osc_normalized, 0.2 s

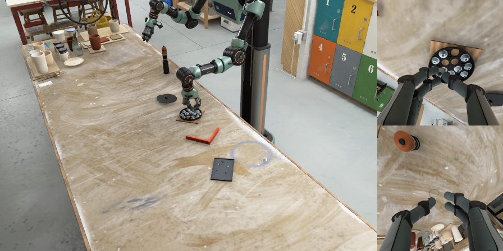R 503 -361 255, 36 -10 -93, 74 64 22, 16, tips 0 -17 146, 12 16 147, -12 16 147. L 514 305 78, -24 -17 -96, 76 -64 -7, 4, tips 0 13 146, 12 -11 147, -12 -5 146. Base. Camera 1238 1808 1108, -34 -75 -57, -89 45 -6

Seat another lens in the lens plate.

[0.000, 0.000, 0.000, 0.000, 0.000, 0.000, 0.73, 0.000, 0.000, 0.000, 0.000, 0.000, 0.000, 0.000, 0.000, 0.000, 0.000, 0.000, 0.000, 0.000, 0.000, 0.000, 1.00, 0.000, 0.000, 0.000, 0.000, 0.000, 0.000, 0.000, 0.000, 0.000, 0.000, -0.108, -0.002]
